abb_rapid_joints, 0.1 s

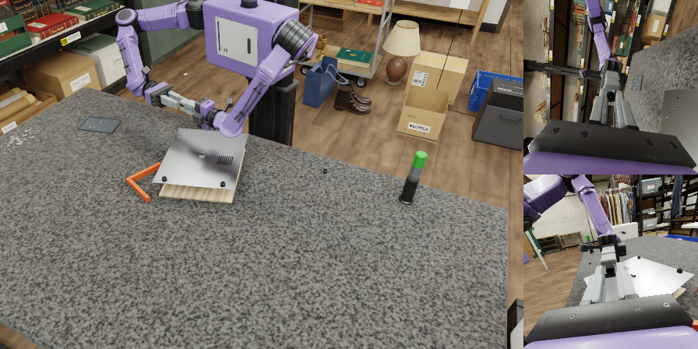R joints 79 58 76 113 23 -42 67, 433 -17 195, 0 100 -1, 100 0 1, 23. L joints 123 25 19 114 94 -75 -51, 431 13 195, 1 -100 0, 0 0 -100, 15. Torso joints 700. Base. Camera 1252 941 919, -62 -45 -65, -60 80 1
T_ROB_R: MoveAbsJ [79.0,57.9,75.9,112.9,23.3,-42.3,67.3], vmax, fine, tool0;
T_ROB_R: g_MoveTo 22.6;
T_ROB_L: MoveAbsJ [122.9,25.0,19.1,113.6,93.9,-75.2,-51.4], vmax, fine, tool0;
T_ROB_L: g_MoveTo 15.2;
Set_torso [699.5];
Set_base [0.0,0.0,0.0];

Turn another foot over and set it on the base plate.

T_ROB_R: MoveAbsJ [79.0,57.6,75.8,112.9,23.3,-41.8,67.2], vmax, fine, tool0;
T_ROB_L: MoveAbsJ [122.9,25.0,19.1,113.6,93.9,-75.2,-51.5], vmax, fine, tool0;
T_ROB_L: g_MoveTo 9.7;
Set_base [-0.1,0.0,0.0];
